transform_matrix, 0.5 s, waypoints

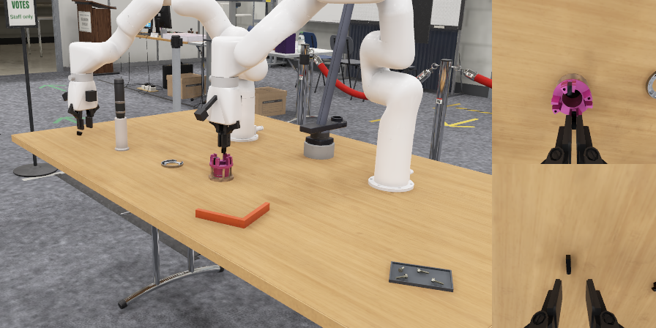R 503 -685 53, 1 0 -100, -97 -23 -1, 30. L 391 -12 115, 0 0 -100, 16 -99 0, 5. Camera 1348 1200 510, -62 -73 -29, -76 65 2
right matrix: 0.232 -0.973 0.007 0.503 -0.973 -0.232 0.003 -0.685 -0.002 -0.008 -1.000 0.053; gripper: 0.030
left matrix: 0.987 0.159 0.002 0.391 0.159 -0.987 -0.002 -0.012 0.002 0.002 -1.000 0.115; gripper: 0.005

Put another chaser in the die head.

right matrix: 0.236 -0.972 0.003 0.503 -0.972 -0.236 0.002 -0.685 -0.001 -0.003 -1.000 0.053
left matrix: 0.987 0.162 0.000 0.388 0.162 -0.987 -0.011 -0.012 -0.001 0.011 -1.000 0.113; gripper: 0.000
